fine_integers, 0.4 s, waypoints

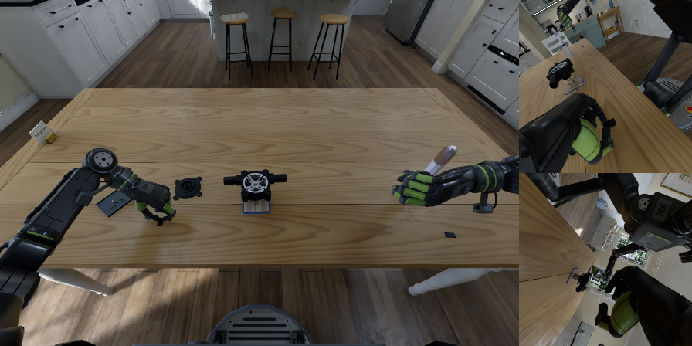R 417 -332 191, 64 69 -33, -74 68 -1, 10, tips 18 29 106, 18 64 108, 6 43 74, -10 41 66, -21 39 59. L 393 289 32, -23 -4 -97, 4 100 -5, 3, tips 18 -34 106, 18 -60 108, 7 -45 63, -10 -43 56, -22 -42 51. Base. Head 0 50. Camera 99 -1 602, 64 0 -77, 0 -100 0
41706,-33238,19117,-7912,17788,5425,954,1805,2921,10632,1784,6424,10764,642,4327,7430,-956,4053,6561,-2148,3939,5906,39261,28930,3218,-659,-29078,734,288,1778,-3435,10580,1844,-5961,10754,661,-4483,6281,-990,-4279,5567,-2178,-4167,5112,0,0,0,3,8715

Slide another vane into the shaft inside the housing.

41703,-33239,19102,-7913,17783,5418,937,1799,2904,10634,1782,6429,10759,639,4333,7379,-957,4053,6569,-2144,3960,5889,41745,24282,9488,-3403,-32664,3242,0,1795,-3859,10385,1895,-5565,10564,662,-4464,6304,-1001,-4256,5572,-2110,-4084,5180,-2,14,0,6,8716
